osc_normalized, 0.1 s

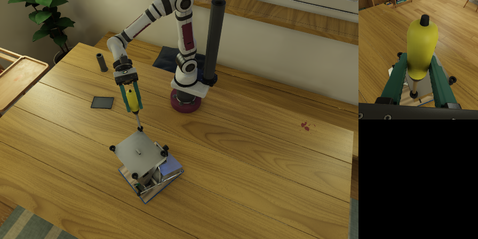R 364 -49 361, 65 60 -47, 67 -74 0, 33. Camera 768 315 1054, -51 -23 -83, -41 91 -1

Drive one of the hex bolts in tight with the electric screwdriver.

[0.002, -0.001, 0.000, -0.005, 0.003, 0.051, 1.00]
